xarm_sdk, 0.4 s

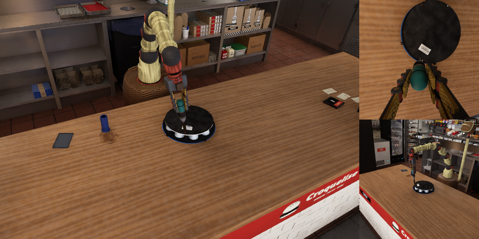R 726 -108 235, 0 20 -98, 1 98 20, 35. Base. Camera 1682 -622 988, -70 37 -61, 45 89 3
arm.set_servo_cartesian([726.4, -108.0, 235.4, 168.4, -0.4, 179.5])
arm.set_gripper_position(227)
base.move(0.0, 0.0, 0.0)

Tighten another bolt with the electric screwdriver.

arm.set_servo_cartesian([728.2, -107.3, 229.7, 168.3, -0.4, 179.5])
arm.set_gripper_position(0)
base.move(0.1, 0.0, 0.0)
